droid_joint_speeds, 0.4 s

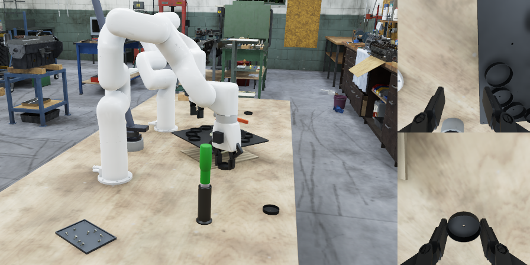R joints 11 1 -2 142 0 36 -52, 458 -269 84, 0 0 -100, 87 -50 0, 51. L joints 36 -37 5 163 4 53 77, 261 155 148, 1 -1 -100, 64 -77 1, 60. Camera 630 -1581 596, -19 94 -29, 98 21 2

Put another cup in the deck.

[0.15, -0.25, 0.17, -0.07, 0.01, 0.31, 0.32, 0.53, -0.34, -0.98, -0.49, 0.43, -0.43, 0.55, -0.91, 0.29]
